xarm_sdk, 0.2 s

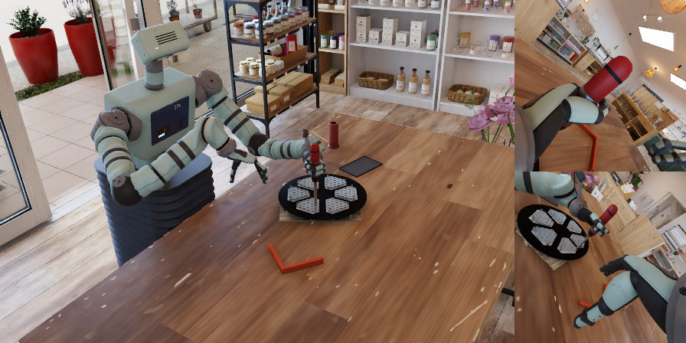R 542 -100 217, 1 0 -100, 82 57 1, 81, tips 13 -11 103, 18 87 105, 3 89 105. L 653 44 201, -8 -99 7, -99 9 8, 0, tips 29 -53 87, 17 -30 59, 4 -30 58. Base. Camera 1442 -1170 1007, -55 68 -48, 80 60 -7
right.set_servo_cartesian([541.9, -100.0, 216.5, 179.7, 0.2, 125.0])
right.set_gripper_position(850)
right.move_thumb(13.0, -10.5, 103.0)
right.move_index(17.6, 87.4, 104.8)
right.move_middle(3.1, 89.1, 105.3)
left.set_servo_cartesian([652.6, 44.1, 201.4, 51.7, -84.0, 33.4])
left.set_gripper_position(0)
left.move_thumb(29.4, -53.3, 86.5)
left.move_index(16.5, -29.9, 58.9)
left.move_middle(4.4, -30.1, 57.7)
base.move(0.0, 0.0, 0.0)

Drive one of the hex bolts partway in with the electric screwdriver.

right.set_servo_cartesian([541.6, -100.2, 216.7, 179.7, 0.2, 125.0])
right.move_thumb(13.2, -10.6, 103.0)
right.move_index(17.6, 88.8, 104.0)
right.move_middle(3.1, 89.3, 105.2)
left.set_servo_cartesian([652.5, 44.1, 201.9, 53.4, -84.2, 31.6])
left.move_thumb(28.4, -55.5, 85.4)
left.move_index(17.5, -38.9, 47.9)
left.move_middle(5.0, -38.2, 48.7)
base.move(0.2, -0.2, 0.0)
